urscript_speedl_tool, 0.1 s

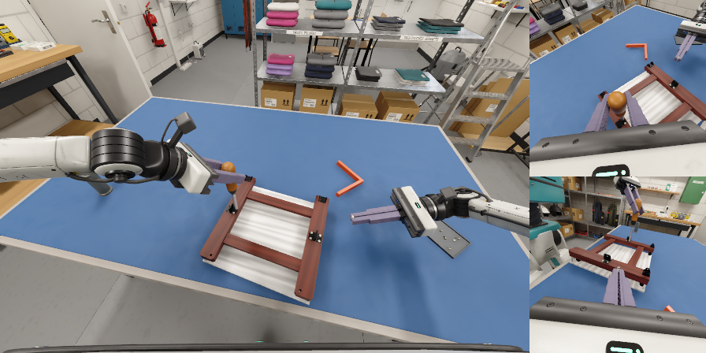R 260 489 268, -95 31 0, 0 0 100, 2. L -79 370 335, 52 70 48, 68 0 -74, 35. Base. Camera 583, 0 75 66, 100 0 0

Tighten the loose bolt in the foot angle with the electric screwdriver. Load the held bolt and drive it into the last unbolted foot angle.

speedl(in_tool([0.000, 0.000, 0.000, 0.00, 0.00, 0.00]), a=5) # right
rq_move(255) # right
speedl(in_tool([-0.014, 0.001, 0.015, 0.00, 0.00, 0.00]), a=5) # left
rq_move(255) # left
set_base([0.000, 0.000, 0.00])
